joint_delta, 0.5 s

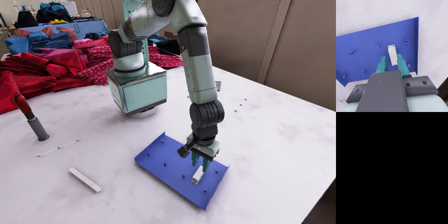R joints -8 58 -11 93 19 30 -121, 521 -20 61, 1 1 -100, 95 30 1, 30. Camera 772 -309 553, -69 44 -58, 56 83 -3

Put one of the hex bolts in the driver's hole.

R308425431681535364678480
